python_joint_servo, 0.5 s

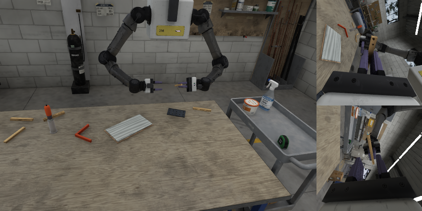R joints 7 40 -40 98 132 -54 -43, 368 -114 331, 1 100 -2, -50 2 86, 35. L joints 21 30 -51 94 131 -45 143, 420 14 361, 0 -100 0, -50 0 87, 10. Torso joints 622. Base. Camera 1577 -408 969, -82 20 -54, 19 98 6
right.servo_j([0.130, 0.693, -0.698, 1.712, 2.312, -0.946, -0.757])
right.gripper.move(0.035)
left.servo_j([0.370, 0.529, -0.896, 1.639, 2.279, -0.788, 2.493])
left.gripper.move(0.010)
torso.move(0.622)
base.move(0.000, 0.000, 0.000)

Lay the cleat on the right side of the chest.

right.servo_j([0.172, 0.594, -0.768, 1.705, 2.243, -0.873, -0.715])
left.servo_j([0.373, 0.522, -0.901, 1.637, 2.272, -0.782, 2.495])
left.gripper.move(0.000)
